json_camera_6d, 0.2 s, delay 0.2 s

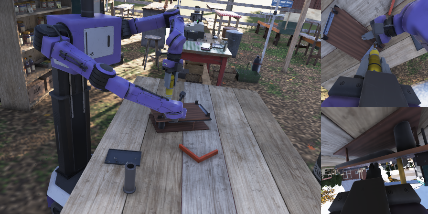R 93 37 1278, 16 12 98, -96 -19 18, 2. L 48 -112 1189, -10 89 44, -73 23 -64, 34. Base. Camera 685, 10 -89 -45
{"right": {"position": [0.093, 0.037, 1.278], "rotation": [-0.212, 0.973, -0.086, -0.964, -0.194, 0.179], "gripper": 0.002}, "left": {"position": [0.048, -0.112, 1.189], "rotation": [0.677, 0.383, -0.629, -0.729, 0.230, -0.645], "gripper": 0.034}, "base": [0.000, 0.000, 0.000]}

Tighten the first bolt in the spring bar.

{"right": {"position": [0.093, 0.038, 1.278], "rotation": [-0.213, 0.973, -0.089, -0.964, -0.195, 0.181], "gripper": 0.000}, "left": {"position": [0.042, -0.137, 1.210], "rotation": [0.676, 0.389, -0.626, -0.730, 0.237, -0.642], "gripper": 0.000}, "base": [0.000, 0.000, 0.000]}
